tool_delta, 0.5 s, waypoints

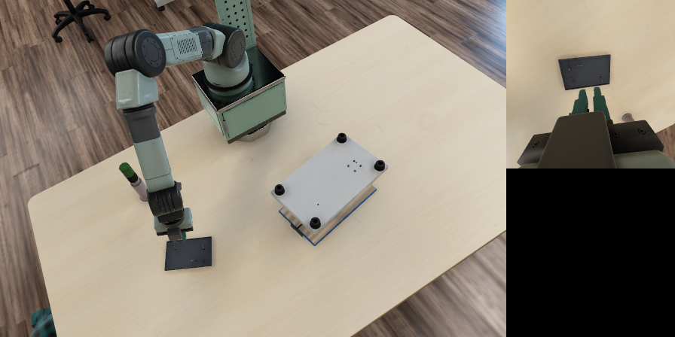R -341 954 419, -15 99 0, -97 -15 -17, 14. Camera 1084, -11 83 55, 99 13 0

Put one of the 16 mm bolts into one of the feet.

R493532590517504472500
